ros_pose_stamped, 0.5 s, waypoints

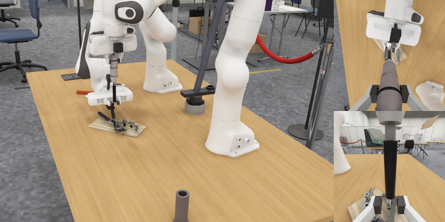R 419 29 873, 0 100 -2, 100 0 0, 24. L 421 39 1067, 0 -1 -100, -98 -18 0, 32. Camera 856 1509 1522, -39 -83 -41, -91 41 4
right_pose: {position: {x: 0.4192, y: 0.0294, z: 0.8726}, orientation: {x: -0.507, y: -0.502, z: -0.495, w: 0.495}}
right_gripper: {position: 0.0237}
left_pose: {position: {x: 0.4206, y: 0.0391, z: 1.0673}, orientation: {x: 0.768, y: -0.641, z: 0.004, w: 0.004}}
left_gripper: {position: 0.0324}

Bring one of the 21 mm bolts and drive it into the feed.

right_pose: {position: {x: 0.4225, y: 0.0015, z: 0.8697}, orientation: {x: -0.521, y: -0.506, z: -0.490, w: 0.482}}
left_pose: {position: {x: 0.4205, y: 0.0390, z: 1.0688}, orientation: {x: 0.768, y: -0.641, z: 0.005, w: 0.004}}
left_gripper: {position: 0.0000}
